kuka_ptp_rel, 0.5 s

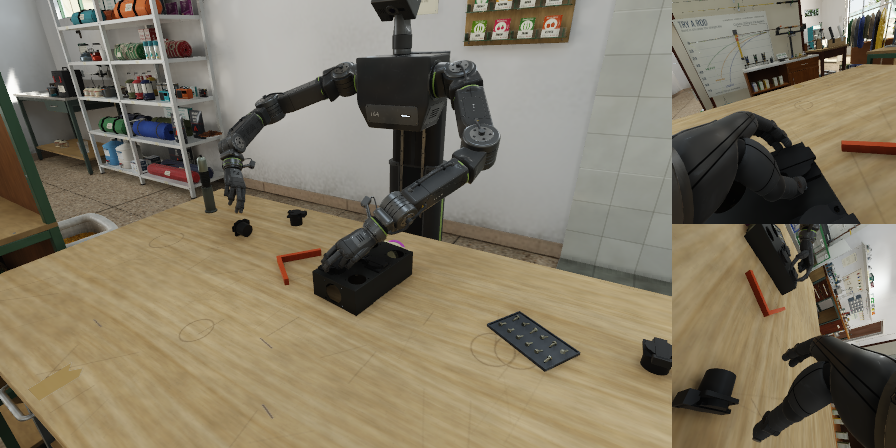R joints 54 60 -69 83 99 -37 -65, 584 -314 115, 34 -10 -93, 41 91 5, 80, tips 12 -7 104, 20 86 105, 6 86 105, -9 34 55, -18 34 49. L joints 58 33 -78 59 97 -18 9, 674 136 85, 9 -55 -83, -98 9 -17, 40, tips 15 -13 104, 21 -64 105, 6 -68 106, -9 -36 47, -18 -35 42. Torso joints 749. Base. Camera 1345 639 577, -73 -54 -42, -57 82 -5

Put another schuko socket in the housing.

R: PTP_REL {A1 1.01, A2 3.34, A3 -2.16, A4 6.11, A5 -20.94, A6 -0.97, A7 52.11}
R: SET_little({little_x 0.9, little_y -1.0, little_z 0.9})
L: PTP_REL {A1 5.12, A2 3.34, A3 -5.37, A4 5.83, A5 -4.80, A6 0.27, A7 10.59}
L: GRIP(59.5)
L: SET_thumb({thumb_x -1.5, thumb_y 6.7, thumb_z 0.0})
L: SET_index({index_x -1.0, index_y -8.1, index_z 0.0})
L: SET_middle({middle_x 0.0, middle_y -6.0, middle_z 0.0})
L: SET_ring({ring_x 0.4, ring_y 1.0, ring_z 6.8})
L: SET_little({little_x -0.5, little_y 1.3, little_z 4.7})
